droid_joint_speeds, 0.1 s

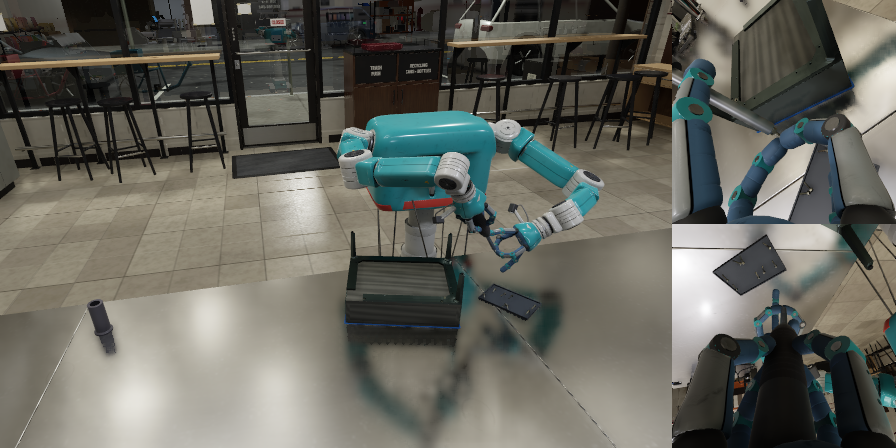R joints 91 32 -61 58 122 -89 -94, 525 -31 274, -27 54 -79, -71 45 55, 25, tips 0 -19 122, 19 0 122, 0 19 122, -19 0 122. L joints 56 44 -50 90 -64 56 -142, 486 50 151, -7 -86 -50, -100 2 10, 0, tips 0 5 111, 76 0 122, 0 -6 111, -75 0 122. Torso joints 390. Base. Camera 1484 -544 793, -89 12 -45, 15 99 -3

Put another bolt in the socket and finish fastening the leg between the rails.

[0.00, 0.00, 0.00, 0.00, 0.00, 0.00, 0.00, 0.92, 0.000, 0.000, 0.010, -0.005, 0.000, 0.010, 0.000, 0.000, 0.000, 0.000, 0.000, 0.000, 0.03, -0.02, 0.00, -0.03, 0.00, 0.01, 0.01, 1.00, 0.000, 0.000, 0.000, 0.000, 0.000, 0.000, 0.000, 0.000, 0.000, 0.000, 0.000, 0.000, 0.000, 0.000, 0.000, 0.00]
